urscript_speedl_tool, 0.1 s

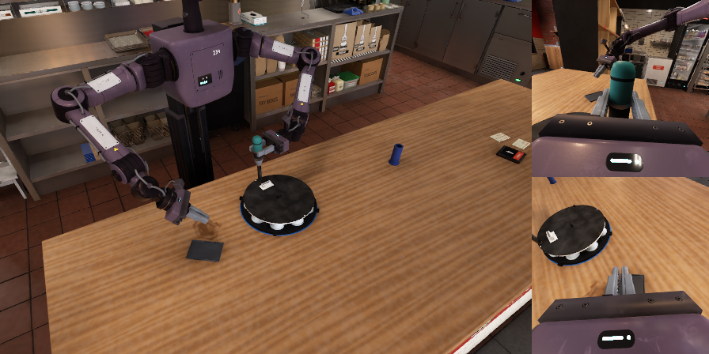R -197 787 738, 76 65 4, 3 2 -100, 5. L -35 726 1030, -76 1 -65, -65 0 76, 36. Base. Camera 928, 0 64 77, 100 0 0

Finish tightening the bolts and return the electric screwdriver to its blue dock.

speedl(in_tool([0.000, 0.000, 0.000, 0.00, 0.00, 0.00]), a=5) # right
rq_move(238) # right
speedl(in_tool([0.000, 0.000, 0.000, 0.00, 0.00, 0.00]), a=5) # left
rq_move(253) # left
set_base([0.000, 0.000, 0.00])
